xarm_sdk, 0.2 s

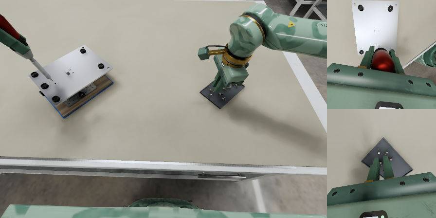R 530 -170 51, 5 5 -100, 98 19 6, 11. L 508 354 223, 16 -22 -96, -81 -58 0, 36. Base. Camera 198 2 455, 51 1 -86, 3 -100 0
right.set_servo_cartesian([530.4, -170.2, 51.2, 176.6, -2.3, 101.0])
right.set_gripper_position(83)
left.set_servo_cartesian([507.7, 354.3, 222.6, -179.8, -16.0, -54.3])
left.set_gripper_position(277)
base.move(0.0, 0.0, 0.0)

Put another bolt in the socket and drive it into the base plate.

right.set_servo_cartesian([531.0, -197.8, 43.6, 179.2, 3.8, 103.0])
left.set_servo_cartesian([507.6, 354.4, 223.6, -179.8, -16.0, -54.3])
left.set_gripper_position(0)
base.move(0.0, -0.2, 0.0)
